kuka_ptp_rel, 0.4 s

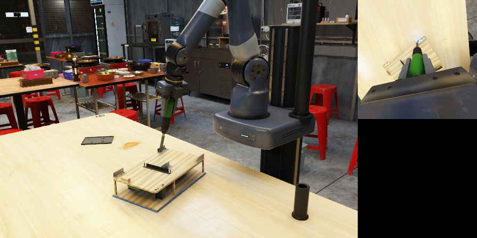R joints 19 19 122 -23 33 88, 339 -147 1002, 7 -25 -97, -100 -3 -7, 30. Torso joints 588. Base. Camera 1016 822 1332, -57 -77 -29, -79 61 -3

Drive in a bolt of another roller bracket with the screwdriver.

PTP_REL {A1 0.40, A2 -0.02, A3 0.02, A4 0.82, A5 -0.25, A6 -17.68}
GRIP(0.0)
